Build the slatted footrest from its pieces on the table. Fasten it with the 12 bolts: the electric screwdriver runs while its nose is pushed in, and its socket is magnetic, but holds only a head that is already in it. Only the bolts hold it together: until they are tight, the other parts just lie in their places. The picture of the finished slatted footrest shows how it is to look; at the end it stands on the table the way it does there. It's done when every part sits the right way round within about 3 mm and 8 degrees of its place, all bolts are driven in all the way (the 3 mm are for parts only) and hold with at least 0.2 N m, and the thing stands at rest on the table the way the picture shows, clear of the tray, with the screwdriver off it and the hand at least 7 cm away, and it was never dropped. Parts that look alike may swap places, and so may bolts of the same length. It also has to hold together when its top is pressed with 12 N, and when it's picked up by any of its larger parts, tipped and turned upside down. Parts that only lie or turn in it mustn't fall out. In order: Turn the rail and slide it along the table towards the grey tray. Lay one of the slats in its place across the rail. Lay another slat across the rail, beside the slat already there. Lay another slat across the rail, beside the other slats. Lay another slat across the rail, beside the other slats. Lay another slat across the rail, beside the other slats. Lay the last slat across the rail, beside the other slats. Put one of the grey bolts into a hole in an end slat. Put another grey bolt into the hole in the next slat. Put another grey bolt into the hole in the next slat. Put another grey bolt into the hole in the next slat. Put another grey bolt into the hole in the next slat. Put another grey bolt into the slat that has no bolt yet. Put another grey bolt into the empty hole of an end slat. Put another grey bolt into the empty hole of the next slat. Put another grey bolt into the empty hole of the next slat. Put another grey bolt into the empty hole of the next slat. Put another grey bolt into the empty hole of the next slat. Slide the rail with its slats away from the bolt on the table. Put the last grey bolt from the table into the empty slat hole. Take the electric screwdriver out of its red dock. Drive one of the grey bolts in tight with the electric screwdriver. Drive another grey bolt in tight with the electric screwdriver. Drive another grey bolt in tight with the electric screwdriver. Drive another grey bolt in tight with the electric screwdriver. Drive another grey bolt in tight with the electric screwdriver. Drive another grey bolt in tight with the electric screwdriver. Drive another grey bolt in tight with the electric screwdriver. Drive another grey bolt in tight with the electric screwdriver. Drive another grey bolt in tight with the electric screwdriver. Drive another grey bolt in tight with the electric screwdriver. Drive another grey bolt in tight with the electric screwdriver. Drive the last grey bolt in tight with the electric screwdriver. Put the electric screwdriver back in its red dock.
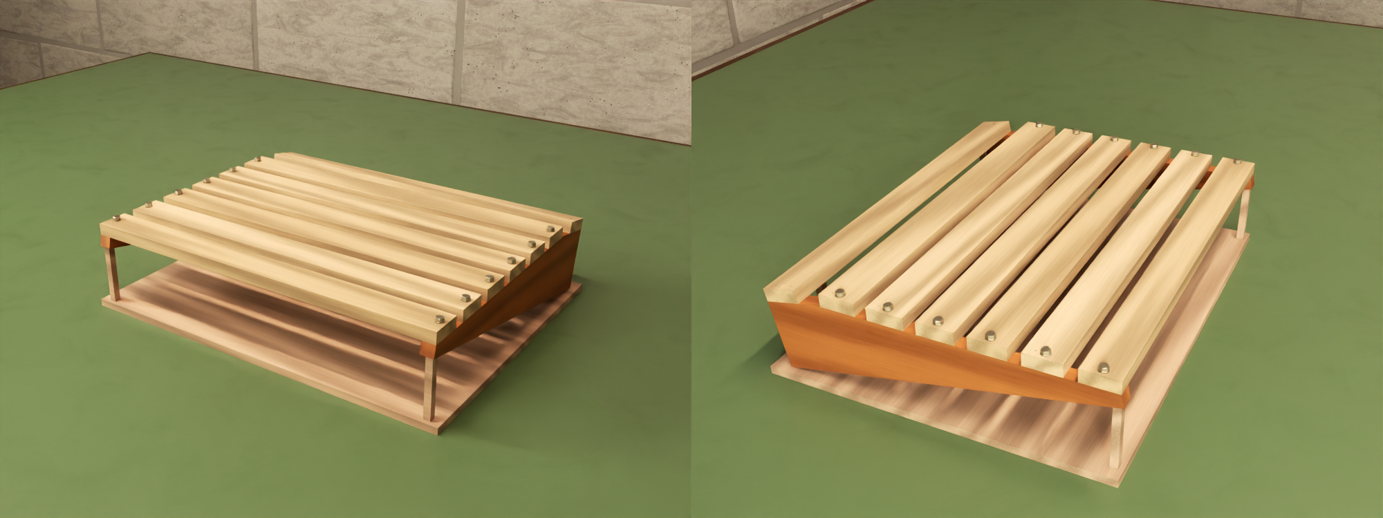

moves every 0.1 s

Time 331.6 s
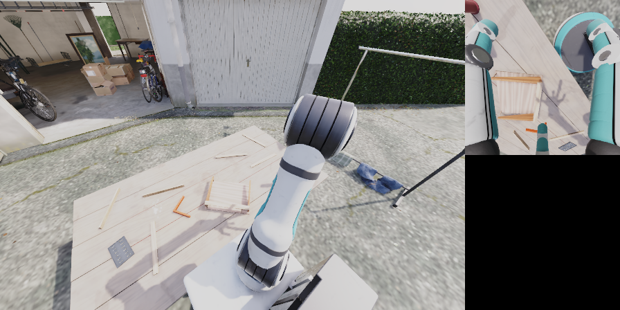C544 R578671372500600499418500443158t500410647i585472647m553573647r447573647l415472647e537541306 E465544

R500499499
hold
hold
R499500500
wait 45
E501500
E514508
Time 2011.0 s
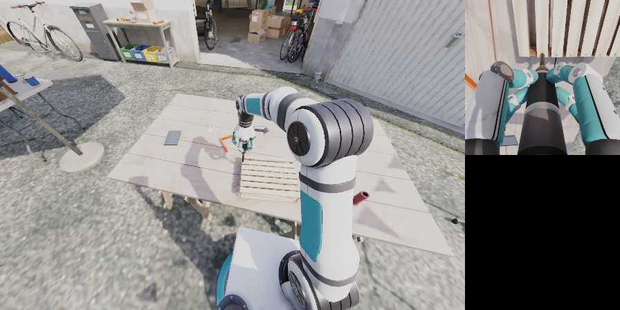C552 R514653382501600499413501451028t500477645i522492645m513517644r487517644l479493645e538546293 E513551

Rt497530480
Rt497530480
Rt497530480i465513473m476476477l542505463
Rt497528481i466517473m471479476r512465472l541500464
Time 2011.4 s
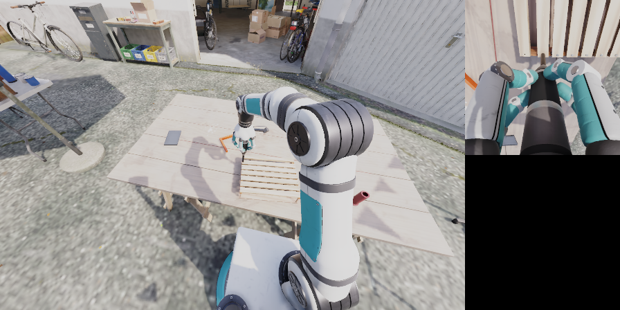C552 R514653382501600500413501450029t500477645i522487645m520514644r494519643l481498644e538546293 E513551

Rt498529481i465518472r511465472l541499465
Rt498529481m472479476l538499470
Rt498529481r514467472l538502470
Rt498530481i464512473m478475477l538507470
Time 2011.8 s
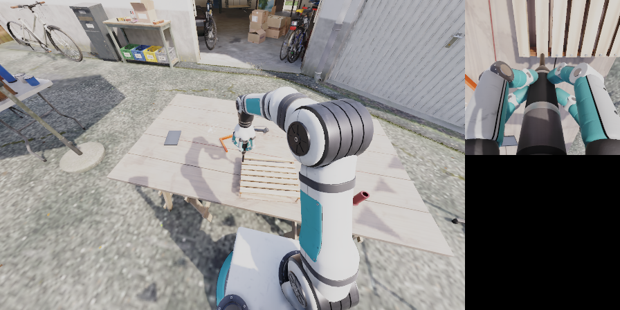C552 R514653382501600499413501451028t500476645i522493645m512518644r486515644l480490645e538546293 E513551

R501501498t497529480i465510473r521471472l538511469
R501497498t497529481i465508474m483473478r523471472l538512469
R500494498t497529481m484473478r524472472l538513469
R500494498t497530480
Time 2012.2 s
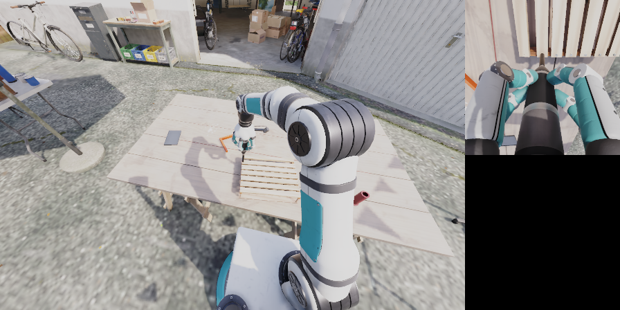C552 R515652382502600499413501451028t500477645i521494644m510519644r484515644l479490645e538546293 E513551

R500494497501500500500t497531480m484473478
R500494493504500500500t497530479i465508473l539513467
R501495492505500500500t497530479m483472477l540513466
R506496498500500504500t497530479
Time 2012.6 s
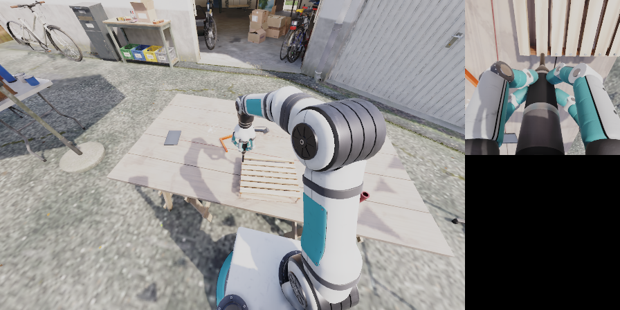C552 R514651380502600503413503451028t500477645i521493644m511518644r485515644l479491645e538544289 E513551

R508497505495500506500t497530479m483472477
R502498510493500501500t497530479l539513466
R494498507494500495500t497530479m483472477r523471471
R492497498500500494500t497530479i465508473
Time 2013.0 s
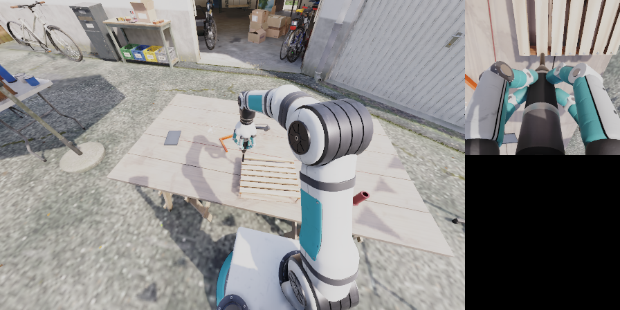C552 R515651383499600497413497451028t500477645i521492644m511518644r485516644l479491645e537547295 E513551

R496496491505500496500t497530479m483472477l540513465
R501495493504499500500t497530480r523471472
R504496497501500503500t497530479l540513464
R504498497t497530479
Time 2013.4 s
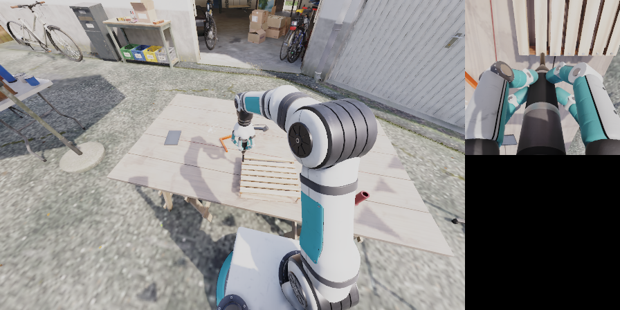C552 R514650381502600500413501451028t500477645i522492645m513517644r487517644l479492645e538545292 E513551

R501498493500500501500t497530479l541512464
R499498490t497530480
R500498490t497530480l540511465
Rt497530479
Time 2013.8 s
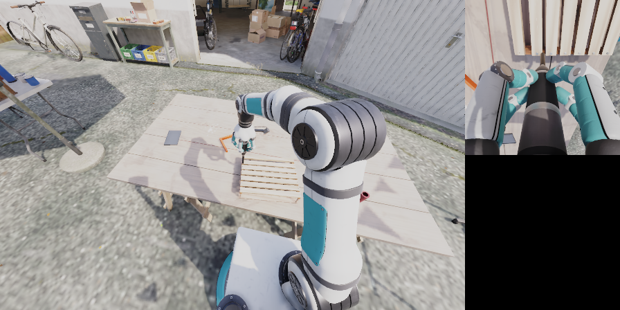C552 R514650379501600499413501451028t500477645i522491645m514517644r488517644l479493645e538544289 E513551

Rt497530479
Rt497530480
Rt497530480
Rt497530480i464510473
Rt497530479r520469472
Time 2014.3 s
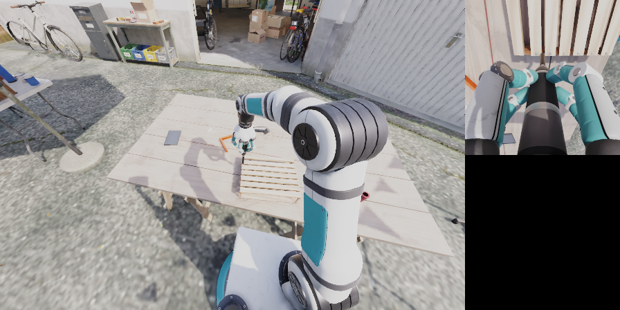C552 R514650378501600499413501451028t500477645i522491645m514517644r488517644l479493645e538544289 E513551

Rt497530479l540510465
Rt497530479
Rt497530480l540510466
Rt497530480m481473477
Rt497530480
Rt497530479
Rt497530479
Rt497530479
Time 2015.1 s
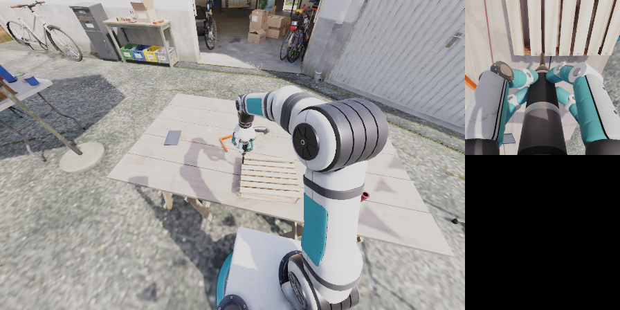C552 R514650378501600499413501451028t500477645i522492645m513517644r487517644l479493645e538544289 E513551

R501493498t497530479
R501486498t497530479
R501481499t497530479
R501481499t497530479
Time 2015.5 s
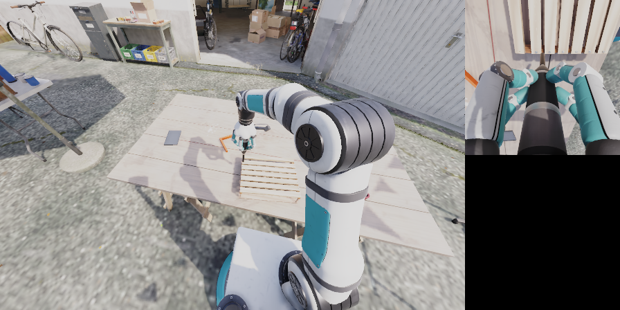C552 R514645378501600499413501451028t500477645i522492645m513517644r487517644l479492645e539543288 E513551

R501485499t497530479
R501491499t497530479
R501496499t497530479
Rt497530479
Rt497530479
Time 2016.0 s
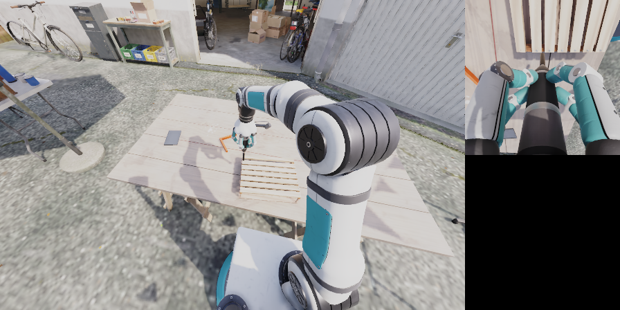C552 R514643378501600499413501451028t500477645i522492645m513517644r487517644l479492645e539542287 E513551

Rt497530479
Rt497530479
Rt497530479
Rt497530479
Rt497530479
Rt497530479
Rt497530479
Rt497530479
Rt497530479
Rt497530479
Rt497530479
Rt497530479
Rt497530479
Rt497530479
Rt497530479
Rt497530479
Rt497531479
Rt497531479
Rt497530479
Rt497530479
Rt497530479
Rt497531479
Rt497531479
Rt497530479i465511473
Rt497530479
Rt497531479
Rt497531479
Rt497531479i464510473
Rt497531479 E495499
Rt497531479 E475496
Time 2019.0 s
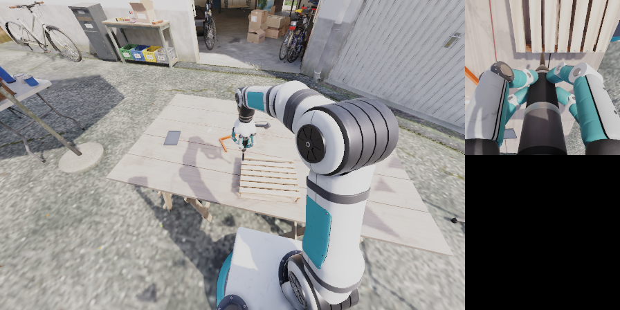C551 R513643378501600499413501450028t500477645i522492645m513517644r487517644l479492645e538542287 E512551

Rt497530479 E445492
Rt497530479 E410487
Rt497531479 E381483
Rt497531479 E361480
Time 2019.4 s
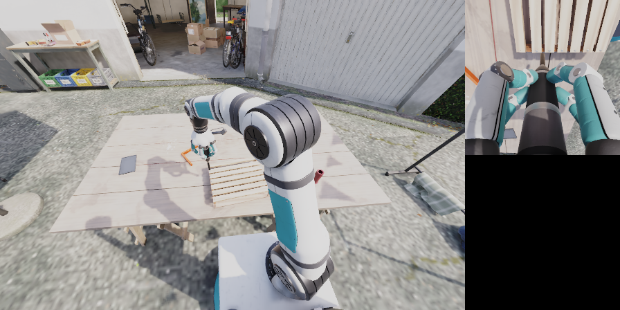C548 R456644372501600500438501422028t500477645i522492645m513517644r487517644l479492645e513543297 E491548

Rt497531479 E353479
Rt497531479 E358480
Rt497531479 E376483
Rt497531479 E405487
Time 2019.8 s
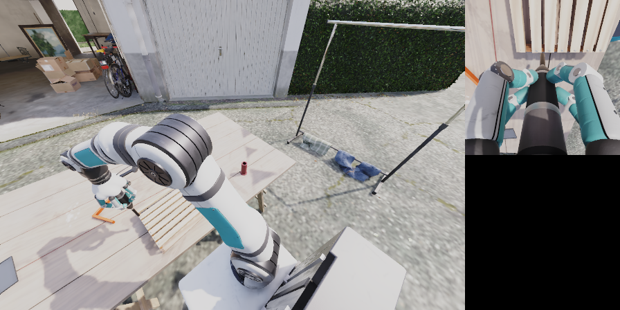C543 R382646324501600501492501400028t500477645i522492645m513517644r487517644l479492645e472545293 E457543

Rt497531479 E441492
Rt497531479
Rt497531479
Rt497531479
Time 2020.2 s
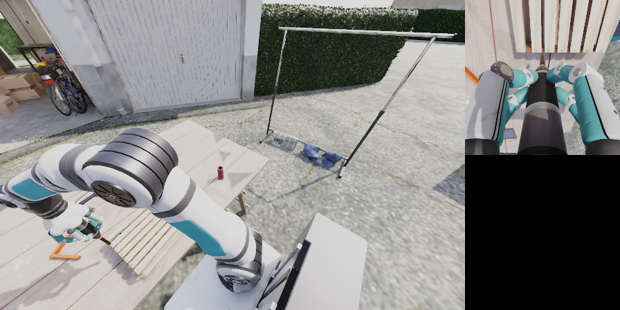C542 R369646306501600501506501400028t500477645i522492645m513517644r487517644l479492645e462546288 E449542

Rt497531479
Rt497531479
Rt497531479
Rt497531479i464509473
Rt497531479
R504497503t497530479
R509497507t497530479
R515497513500501500500t497531479
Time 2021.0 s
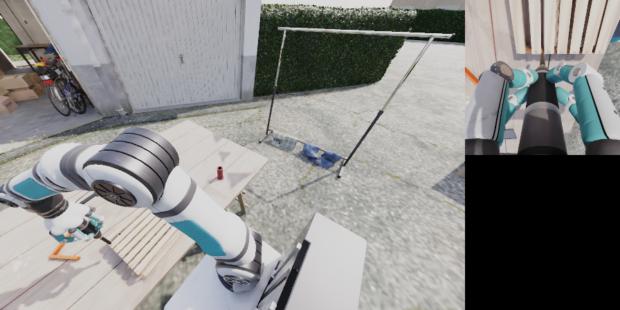C542 R370646306501600501507501400028t500477645i522492645m513517644r487517644l479492645e463545289 E448542

R520497520t497531478
R526497528500502500500t497531479
R532497533t497530479
R537496536500502500500t497530479
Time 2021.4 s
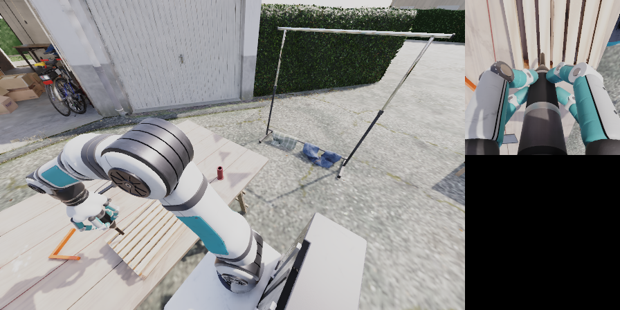C542 R380646317501600501505500400028t500477645i522492645m513517644r487517644l479492645e470542291 E448542

R539496538500502500500t497531479
R538496538500502500500t497531479
R537496538501502500500t497531479
R537496537501502500500t497530479m482473477
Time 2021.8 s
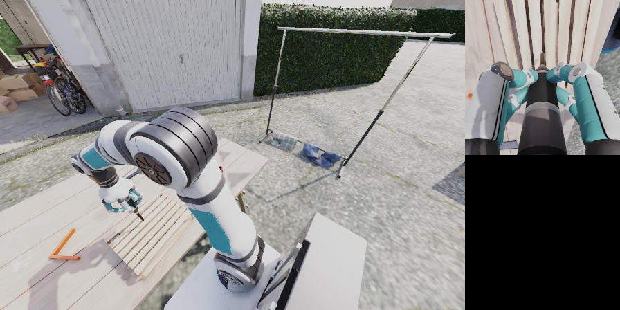C542 R394645331501600500502500400028t500477645i522492645m513517644r487517644l479492645e479539293 E448542

R537496538500502500500t497530479
R536496538500502500500t497531479
R535496537500502500500t497531478
R535497536501502499500t497531478
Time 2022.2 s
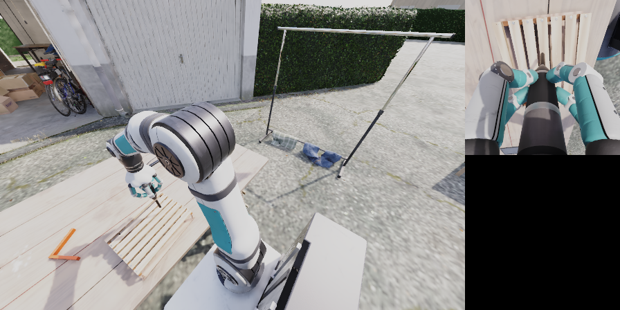C542 R411645349500600500498500400028t500477645i522492645m513517644r487517644l479492645e485538294 E448542

R536498537501502499500t497530479l540511465
R536497538501502500500t497530479
R536497538500502500500t497531479
R537497537500502500500t497531478
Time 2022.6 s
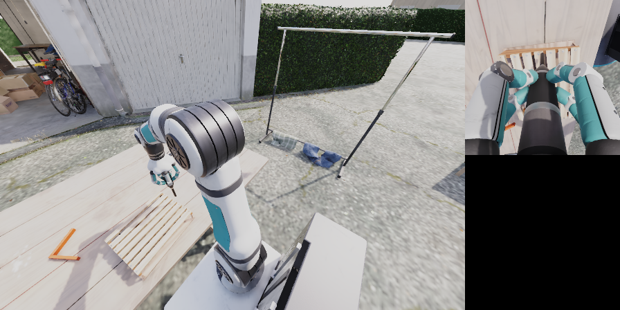C542 R426644365500600500495500400028t500477645i522492645m513517644r487517644l480492645e489538297 E448542

R537498537500502500500t497531478
R537497537501502500500t497530479
R537497537501502499500t497530479
R537497537501502499500t497531479
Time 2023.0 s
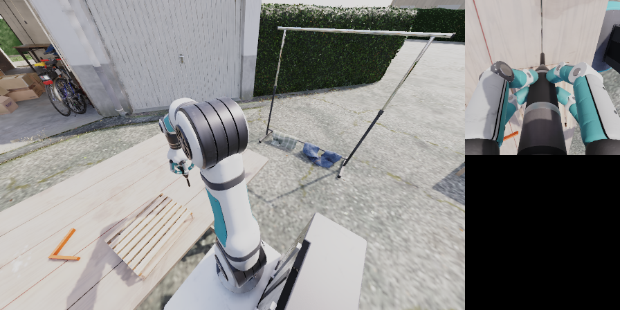C542 R441644380500600500493500400028t500477645i522492645m513517644r487517644l480492645e491538302 E448542

R538498537500502500500t497531478
R538496537500502500500t497531478i464510473
R538495537501502499500t497530479
R537495537501502499500t497530479r521470471
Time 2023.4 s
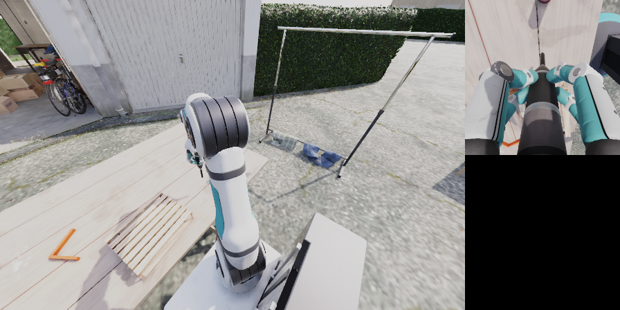C542 R455643394500600499490499401028t500477645i522492645m513517644r487517644l480492644e493540309 E448542

R536496536501502500500t497531479
R533496533500502500500t497531479
R529496528500502500500t497531479
R522496522t497531479
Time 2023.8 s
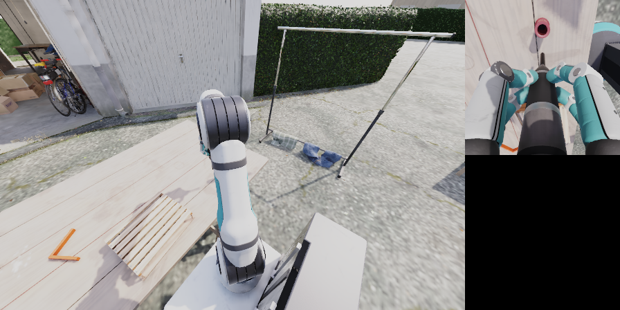C542 R471642410500600499487499401028t500477645i522492645m513517644r487517644l480493644e495544318 E448542

R515497514t497531479
R509497507t497531479
Rt497531479
Rt497531479
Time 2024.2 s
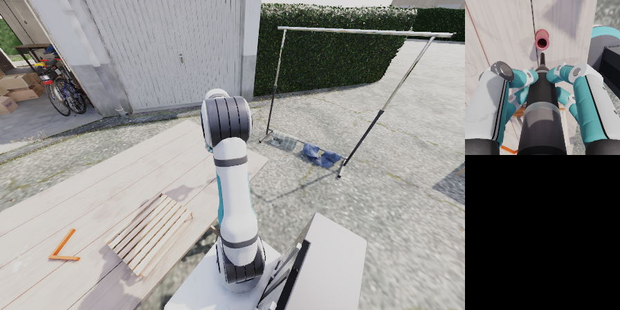C542 R476642414500600499486499401028t500477645i522492645m513517644r487517644l480493644e496545321 E448542

Rt497531479
Rt497531479
Rt497531479
Rt497531479
Rt497531479
Rt497531479
Rt497531479
Rt497531479
Rt497531479
Rt497531479
Rt497531479
R502500500t497531479
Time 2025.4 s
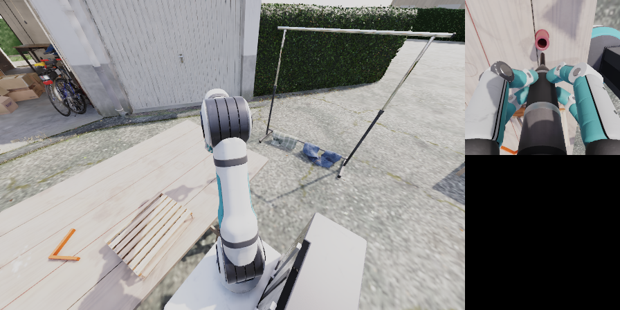C542 R476642414500600499486499401028t500477645i522492645m513517644r487517644l480493644e496545321 E448542

R503503502t497531479
R504507505501501500500t497531479
R505512507t497531479
R505517505t497531479m482472477
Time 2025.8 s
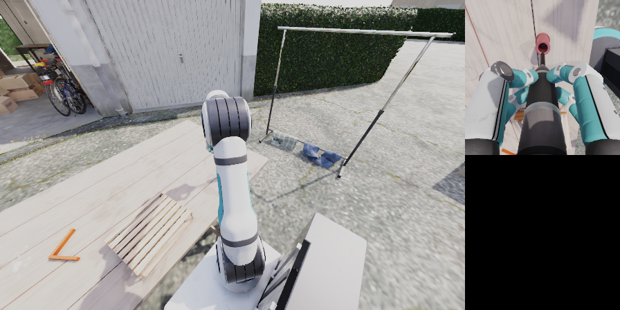C542 R477646416500600500486500401028t500477645i522492645m513517644r487517644l480493644e496546323 E448542

R504519503500500499500t497531479
R503520501t497531479
R502522499t497530479
R501521498t497530479
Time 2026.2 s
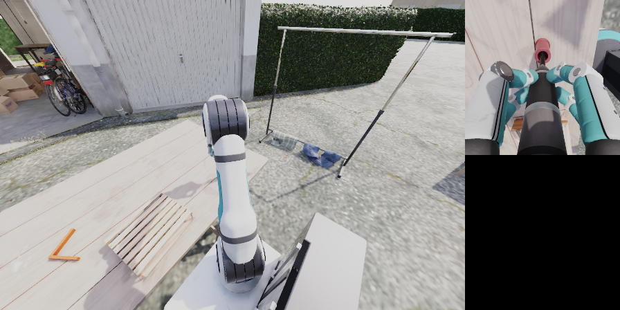C542 R478655418501600500486500401028t500477645i522492645m513517644r487517644l480493644e495549327 E448542

R500520498t497531479
R500517499t497531478
R501515499t497531479
R501512499t497530479
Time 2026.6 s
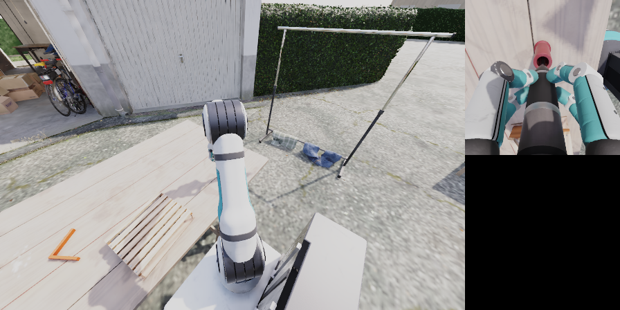C542 R478664417501600500486500401028t500477645i522492645m513517644r487517644l480493644e495551330 E448542

R501509499t497530479
R500506499t497531479
R500504499t497531478
Rt497531479
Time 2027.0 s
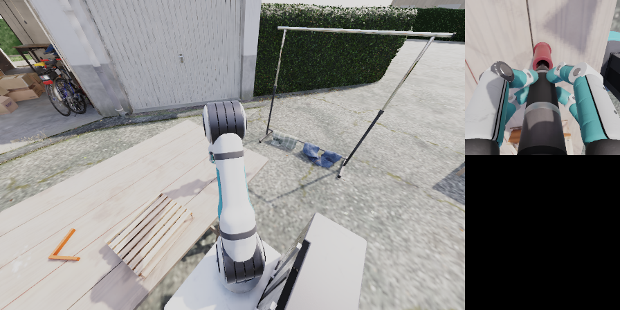C542 R478668417501600500486500401028t500477645i522492645m513517644r487517644l480493644e494552332 E448542

Rt497530479
Rt497530479
Rt497531478
Rt497531478
Rt497531479
Rt497530479
Rt497530479
Rt497531478
Rt497531478
Rt497531479
Rt497530479
R501498499t497530479
R501499499t497531478
R501501500t497531478
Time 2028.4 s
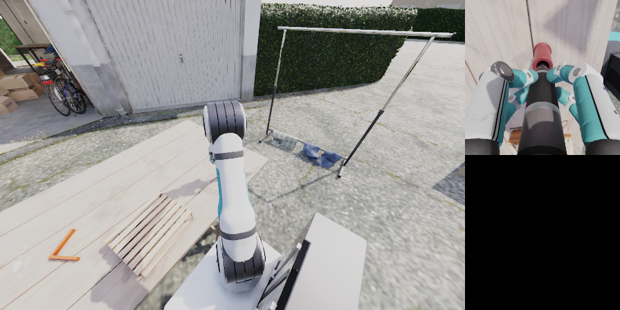C542 R478668418501600500486500401028t500477645i522492645m513517644r487517644l480493644e494552332 E448542

R501502500t497531479m481473477
R501502500t497530479
R501503499t497531479
R501504499t497531478
